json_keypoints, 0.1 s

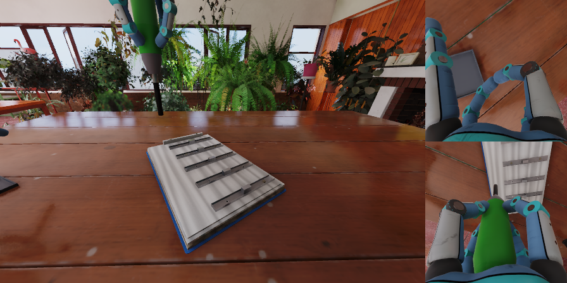R 459 -56 265, 1 0 -100, -71 -71 -1, 26, tips 0 -20 122, 20 0 122, 0 19 122, -21 0 122. L 500 262 98, -1 -44 -90, -20 -88 43, 0, tips 0 5 111, 83 0 119, 0 -6 111, -83 0 119. Base. Head -24 25. Camera 163 -37 213, 83 -36 -42, -40 -92 0
{"right": {"points": [457.4, -55.6, 385.3, 475.1, -39.5, 265.5, 442.5, -72.2, 265.1], "thumb": [0.0, -20.3, 121.9], "index": [20.1, 0.0, 122.1], "middle": [0.0, 19.2, 122.4], "ring": [-20.6, 0.0, 122.0]}, "left": {"points": [500.5, 314.5, 206.1, 497.6, 253.1, 102.6, 501.6, 270.7, 94.0], "thumb": [0.0, 5.3, 110.9], "index": [83.5, 0.0, 118.6], "middle": [0.0, -5.6, 110.9], "ring": [-82.8, 0.0, 118.9]}, "base": [0.0, 0.0, 0.000], "head": [-0.415, 0.437]}

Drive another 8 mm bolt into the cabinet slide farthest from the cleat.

{"right": {"points": [438.4, -29.9, 418.0, 450.9, -18.9, 298.1, 428.6, -41.2, 297.9], "thumb": [1.0, 9.7, 101.9], "index": [-19.9, 0.0, 88.1], "middle": [4.0, -20.8, 89.4], "ring": [18.4, -1.0, 90.0]}, "left": {"points": [492.0, 301.6, 204.8, 490.8, 225.7, 111.3, 491.0, 242.6, 99.8], "thumb": [0.0, -0.5, 106.7], "index": [84.5, 0.0, 118.2], "middle": [0.0, 5.4, 101.8], "ring": [-84.5, 0.0, 117.5]}, "base": [0.0, 0.0, -0.001], "head": [-0.417, 0.437]}
